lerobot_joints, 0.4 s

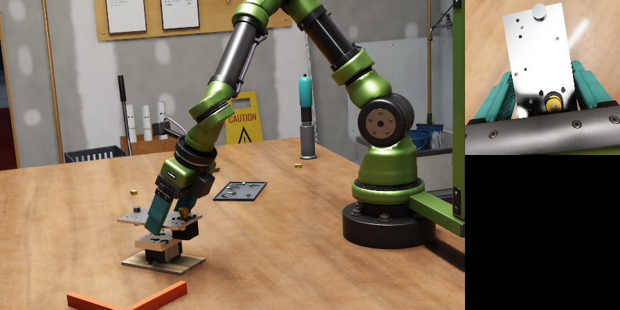R joints 39 32 60 123 -94 63 -81, 409 -10 84, 34 -35 -87, -71 -70 0, 72. Camera 561 1185 455, -22 -95 -22, -97 24 -7
{"j1.pos": 38.7, "j2.pos": 32.1, "j3.pos": 59.5, "j4.pos": 122.9, "j5.pos": -94.5, "j6.pos": 63.1, "j7.pos": -81.4, "grip.pos": 76}

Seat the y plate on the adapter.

{"j1.pos": 37.5, "j2.pos": 35.2, "j3.pos": 58.0, "j4.pos": 123.6, "j5.pos": -99.2, "j6.pos": 63.6, "j7.pos": -77.8, "grip.pos": 66}
